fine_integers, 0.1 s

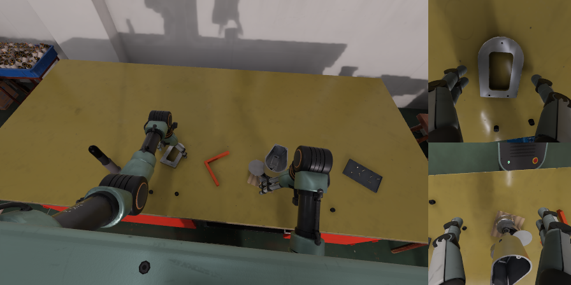R 364 -214 165, 0 0 -100, 0 100 0, 126, tips 0 -75 146, 12 74 147, -12 74 147. L 555 246 39, 0 -1 -100, -30 -95 0, 112, tips 0 65 146, 12 -64 147, -12 -64 147. Base. Camera 123 7 824, 54 5 -84, 10 -100 0
36395,-21435,16514,-28,31406,56,12610,0,-7490,14558,1152,7363,14674,-1151,7363,14674,55523,24605,3897,30999,-4735,82,11216,0,6548,14569,1152,-6378,14672,-1151,-6378,14672,0,0,0

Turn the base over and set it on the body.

36407,-21430,16504,-22,31409,64,12610,0,-7487,14559,1152,7361,14675,-1151,7361,14675,55731,24528,3782,31000,-4735,83,11232,0,6553,14569,1151,-6416,14663,-1151,-6416,14663,0,1,1
